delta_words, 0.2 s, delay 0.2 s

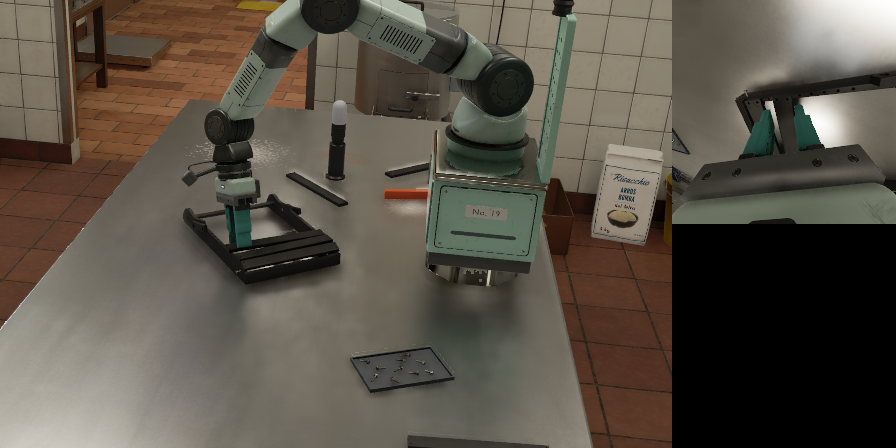R -140 822 1666, 13 96 -26, -44 29 85, 30. Camera 874, 3 42 91, 100 -6 0

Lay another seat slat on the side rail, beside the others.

R right 4 down 1 near 8 ccw 3
